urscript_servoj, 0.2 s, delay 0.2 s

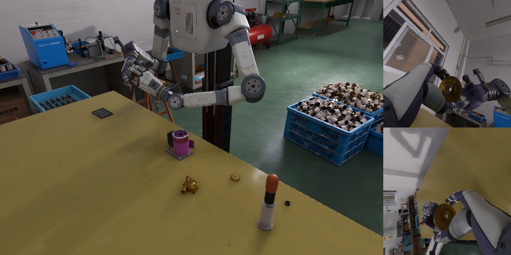R joints -2 19 -16 131 53 -61 95, 421 -7 327, 2 100 2, 77 -1 -64, 85, tips 15 -3 125, 24 97 125, 6 97 125, -10 40 66, -21 39 59. L joints 17 41 -55 105 16 38 71, 421 4 324, -2 -100 -1, -64 2 -77, 66, tips 15 -6 125, 23 -87 125, 6 -87 125, -10 -43 56, -22 -42 51. Torso joints 808. Base. Camera 1026 1012 712, -58 -64 -50, -73 68 -2
servoj([-0.0346, 0.3274, -0.2760, 2.2946, 0.9284, -1.0731, 1.6630]) # right
rq_move(29) # right
set_thumb([0.015, -0.003, 0.125]) # right
set_index([0.024, 0.097, 0.125]) # right
set_middle([0.006, 0.097, 0.125]) # right
set_ring([-0.010, 0.040, 0.066]) # right
set_little([-0.021, 0.039, 0.059]) # right
servoj([0.3019, 0.7150, -0.9527, 1.8329, 0.2722, 0.6630, 1.2367]) # left
rq_move(79) # left
set_thumb([0.015, -0.006, 0.125]) # left
set_index([0.023, -0.087, 0.125]) # left
set_middle([0.006, -0.087, 0.125]) # left
set_ring([-0.010, -0.043, 0.056]) # left
set_little([-0.022, -0.042, 0.051]) # left
set_torso([0.808])
set_base([0.000, 0.000, 0.0000])

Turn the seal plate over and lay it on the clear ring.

servoj([0.3015, 0.7155, -0.9523, 1.8340, 0.2724, 0.6628, 1.2363]) # left
rq_move(118) # left
set_thumb([0.017, -0.018, 0.125]) # left
set_index([0.024, -0.082, 0.125]) # left
set_middle([0.006, -0.083, 0.125]) # left
set_little([-0.021, -0.041, 0.051]) # left
set_base([0.000, 0.000, -0.0001])
